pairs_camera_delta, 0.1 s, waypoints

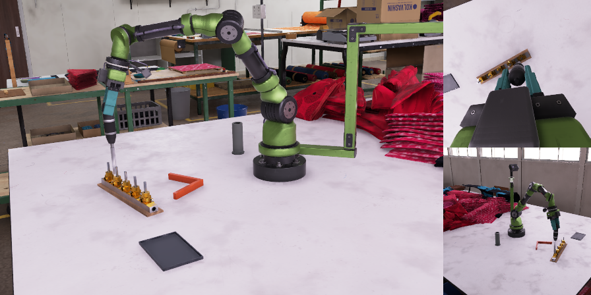R -337 -112 1448, -25 95 18, -32 -25 91, 33. Camera 540, -4 -96 -29

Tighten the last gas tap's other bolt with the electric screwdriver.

position x=+0 y=+5 z=+2 rotation rx=-0.1 ry=+0.8 rz=+0.3 grip=-33
